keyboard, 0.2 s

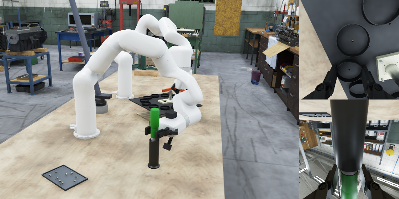R 28 450 1043, -67 0 -74, 74 0 -67, 46. L 202 488 1670, 0 100 0, -95 0 -31, 51. Camera 596, 1 29 96, 100 -2 0

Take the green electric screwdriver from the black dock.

R> x40 L> x9
